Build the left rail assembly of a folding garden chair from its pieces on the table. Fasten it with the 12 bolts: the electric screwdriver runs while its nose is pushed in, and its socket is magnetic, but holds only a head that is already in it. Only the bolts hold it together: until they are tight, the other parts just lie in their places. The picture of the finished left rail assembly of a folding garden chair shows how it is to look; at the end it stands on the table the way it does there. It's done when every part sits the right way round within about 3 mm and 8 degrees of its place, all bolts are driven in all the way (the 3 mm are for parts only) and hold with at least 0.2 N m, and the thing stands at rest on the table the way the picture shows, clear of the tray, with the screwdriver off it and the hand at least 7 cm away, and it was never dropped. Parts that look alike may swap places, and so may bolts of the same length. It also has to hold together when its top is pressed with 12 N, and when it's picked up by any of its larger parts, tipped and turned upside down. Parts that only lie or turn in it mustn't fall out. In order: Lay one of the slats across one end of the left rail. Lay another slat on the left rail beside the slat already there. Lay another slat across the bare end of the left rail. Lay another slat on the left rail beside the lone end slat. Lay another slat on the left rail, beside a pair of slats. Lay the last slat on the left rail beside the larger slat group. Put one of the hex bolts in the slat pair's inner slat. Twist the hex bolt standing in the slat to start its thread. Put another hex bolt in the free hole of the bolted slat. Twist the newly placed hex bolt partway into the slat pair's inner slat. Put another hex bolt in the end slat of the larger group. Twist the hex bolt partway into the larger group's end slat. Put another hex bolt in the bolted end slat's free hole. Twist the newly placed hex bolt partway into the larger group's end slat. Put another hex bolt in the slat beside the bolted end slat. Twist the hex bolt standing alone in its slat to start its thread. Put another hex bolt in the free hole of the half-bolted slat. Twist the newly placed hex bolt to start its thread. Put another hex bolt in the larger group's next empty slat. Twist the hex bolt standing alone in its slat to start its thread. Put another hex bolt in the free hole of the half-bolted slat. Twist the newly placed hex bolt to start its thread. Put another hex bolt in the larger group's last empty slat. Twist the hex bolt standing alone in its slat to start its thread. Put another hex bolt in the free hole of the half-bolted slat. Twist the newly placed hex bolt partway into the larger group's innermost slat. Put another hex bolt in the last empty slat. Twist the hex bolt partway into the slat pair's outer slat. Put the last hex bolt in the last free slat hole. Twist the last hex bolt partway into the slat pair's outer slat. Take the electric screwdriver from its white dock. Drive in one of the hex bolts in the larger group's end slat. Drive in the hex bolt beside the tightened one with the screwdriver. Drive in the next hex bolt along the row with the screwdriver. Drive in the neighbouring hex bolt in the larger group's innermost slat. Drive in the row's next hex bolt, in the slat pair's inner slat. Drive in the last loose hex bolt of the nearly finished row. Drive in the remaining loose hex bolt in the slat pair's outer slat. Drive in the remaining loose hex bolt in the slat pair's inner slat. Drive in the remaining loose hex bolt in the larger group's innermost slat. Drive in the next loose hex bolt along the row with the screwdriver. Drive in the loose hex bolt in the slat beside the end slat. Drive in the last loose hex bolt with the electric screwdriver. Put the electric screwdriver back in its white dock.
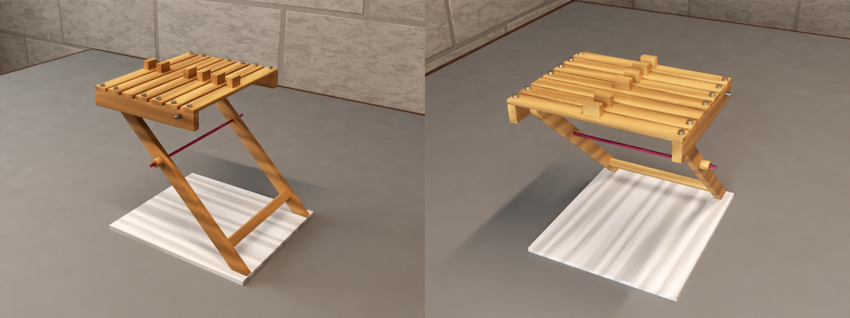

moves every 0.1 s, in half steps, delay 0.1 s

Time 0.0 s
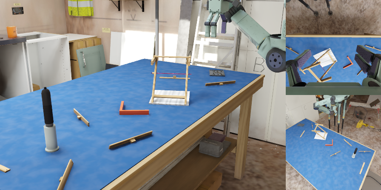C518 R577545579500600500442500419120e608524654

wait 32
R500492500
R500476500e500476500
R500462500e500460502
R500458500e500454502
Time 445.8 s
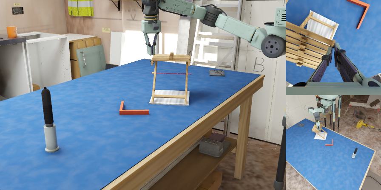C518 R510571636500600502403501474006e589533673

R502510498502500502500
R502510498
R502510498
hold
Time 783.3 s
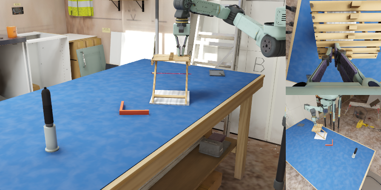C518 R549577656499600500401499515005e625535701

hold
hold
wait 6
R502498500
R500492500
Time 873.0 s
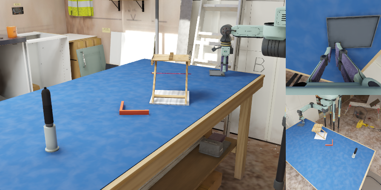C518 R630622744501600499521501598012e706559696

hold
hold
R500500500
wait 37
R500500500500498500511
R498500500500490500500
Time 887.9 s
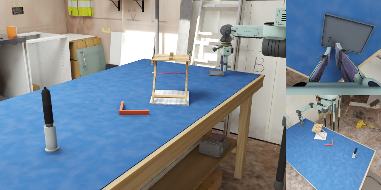C518 R631622750500600500498500600012e704560697

R496500498500552500500
R494500498500562500500
R496500500500568500500
R496500500500568500500
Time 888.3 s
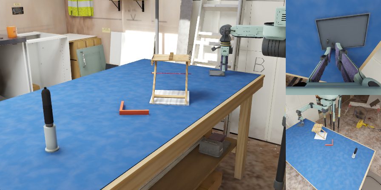C518 R630622750501600500539500592012e703559698

R494498498500566500500
R492498498500566500500
R494500498500568500500
R494500498500568500500
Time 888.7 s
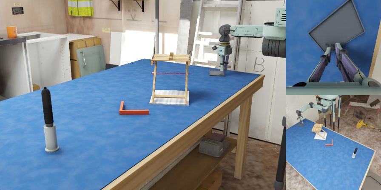C518 R629622749501600499574500567012e702558698

R494500498500566500500
R492500498500568500500e498504502
R494500498500568500500
R494500498500568500500
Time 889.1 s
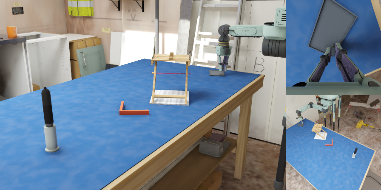C518 R627622749500600499597500524012e702558699

R494500498500566500500
R492502496500568500500
R492502496500566500500
R494500496500566500500
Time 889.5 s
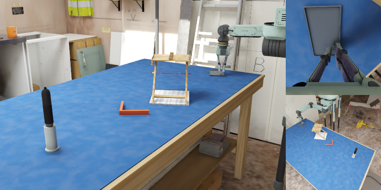C518 R626622748500600499595500469012e701557699

R494500496500568500500
R494500498500568500500
R494500498500568500500
R496500498500566500500e498502502
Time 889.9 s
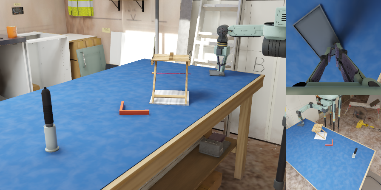C518 R624622748500600499569499428012e700556699

R494500498500566500500
R494500498500566500500
R494500498500568500500
R494500498500566500500
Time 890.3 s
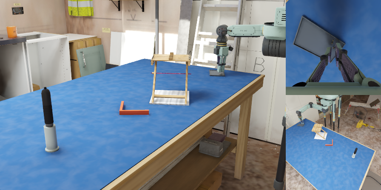C518 R623622747500600499533499406012e700556700

R494500498500560500500
R496500498500550500500
R498500498500536500500
R498498500500524500500
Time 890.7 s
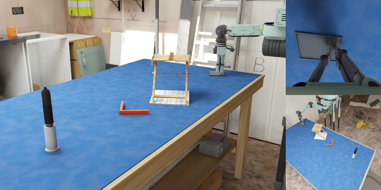C518 R622622747500600500486500401012e699555700

hold
R500500500500504500500
hold
hold
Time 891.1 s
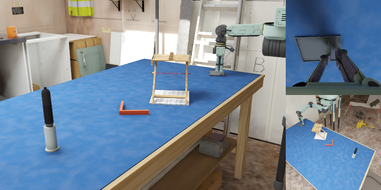C518 R622622747500600500479500402012e699555700

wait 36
R498504500
R498510502
R496514502
R496516502500498500500
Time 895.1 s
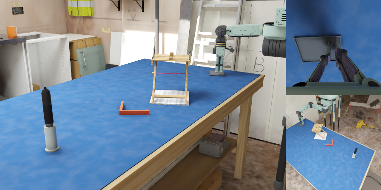C518 R622623747500600500479500402012e699555700

R498516502
R500516500
R500512500
R500508500
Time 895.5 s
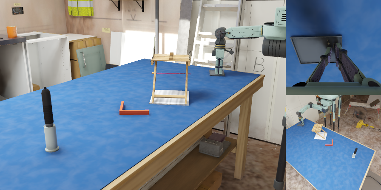C518 R621627747500600500480500402012e698557701

R500506500
hold
R500502500
R500502500500500500494
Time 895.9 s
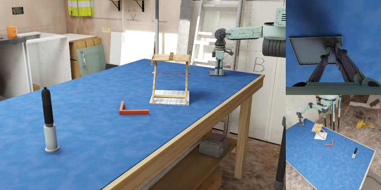C518 R621627747500600500480500402012e698558701

R500504500500500500494
R500504500500500500490
R500502500
hold
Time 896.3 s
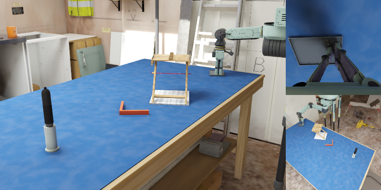C518 R621628747500600500480500402007e698558701

hold
hold
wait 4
Re490456500
hold
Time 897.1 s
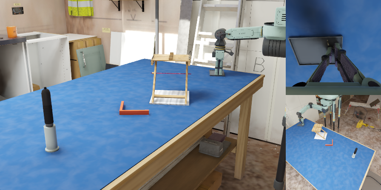C518 R621628747500600500480500402006e698554701

hold
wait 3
R500500500
R498496500
R498488498
